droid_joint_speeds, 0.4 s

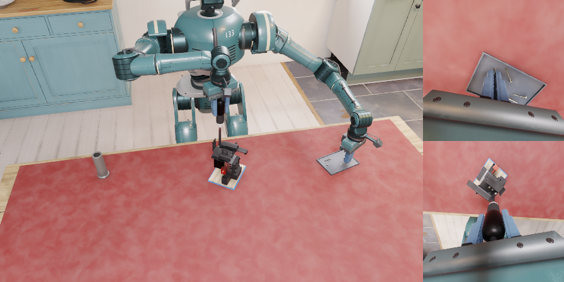R joints 104 21 -88 104 -75 94 -113, 389 -27 286, 0 0 -100, 29 -96 0, 34. L joints 33 56 -33 71 61 -85 30, 466 497 15, 2 1 -100, 50 -87 0, 3. Torso joints 381. Base. Camera 1342 -214 1029, -73 12 -68, 17 99 -1

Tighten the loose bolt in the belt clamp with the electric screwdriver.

[0.03, 0.00, 0.03, -0.04, 0.04, 0.05, -0.03, 1.00, 0.00, 0.00, 0.00, 0.00, 0.00, 0.00, 0.00, 0.95, 0.000, 0.000, 0.000, 0.000]
